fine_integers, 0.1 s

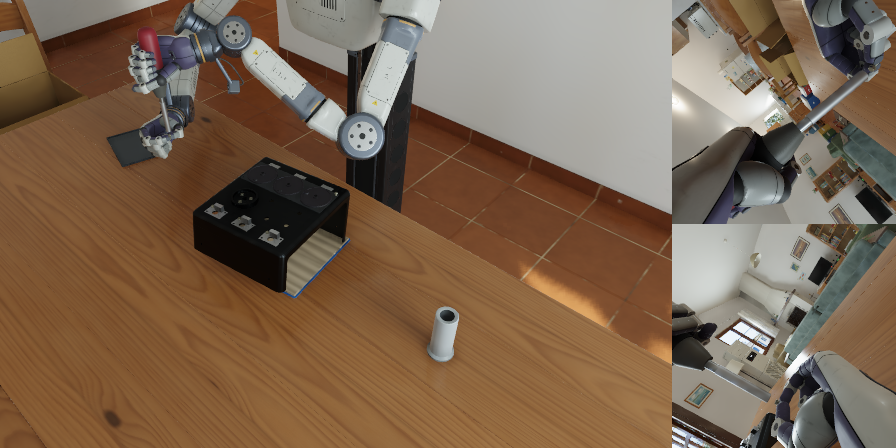R 544 -53 921, 15 97 17, 99 -15 0, 0, tips 18 39 106, 19 51 108, 7 45 63, -10 43 56, -22 42 51. L 601 -51 1080, 99 15 -8, -13 98 16, 0, tips 37 -65 102, 20 -35 72, 6 -33 72, -8 -28 68, -21 -28 66. Base. Camera 1078 919 1611, -55 -50 -66, -67 74 0
54441,-5338,92127,-11847,-10179,-14055,0,1838,3900,10605,1916,5140,10766,669,4526,6278,-1014,4296,5618,-2187,4205,5119,60061,-5149,107991,147,16573,2357,0,3657,-6535,10168,1956,-3469,7240,593,-3319,7178,-815,-2812,6828,-2085,-2819,6575,0,0,0

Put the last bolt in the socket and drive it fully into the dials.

54413,-5339,92146,-11846,-10182,-14059,0,1902,4299,10366,2028,4740,10473,668,4531,6275,-1025,4269,5601,-2131,4127,5166,60134,-5226,107623,147,16644,2347,0,3354,-7171,9830,2124,-4172,5180,631,-4514,5675,-990,-4404,5527,-2207,-4105,4509,1,21,-2
